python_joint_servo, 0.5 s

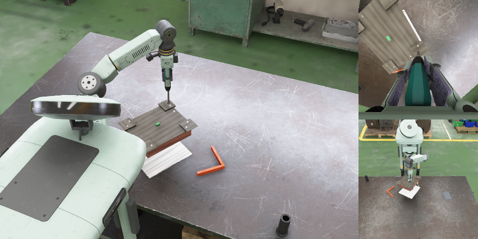R joints -44 118 76 76 64 109 -157, 753 -1 338, 0 0 -100, 89 45 -1, 27. Torso joints 615. Base. Camera -530 -610 1448, 67 29 -69, 39 -92 -1
arm.servo_j([-0.761, 2.068, 1.326, 1.322, 1.121, 1.901, -2.741])
arm.gripper.move(0.027)
torso.move(0.615)
base.move(0.000, 0.000, 0.000)

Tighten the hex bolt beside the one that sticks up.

arm.servo_j([-0.756, 2.063, 1.331, 1.347, 1.118, 1.885, -2.765])
arm.gripper.move(0.000)
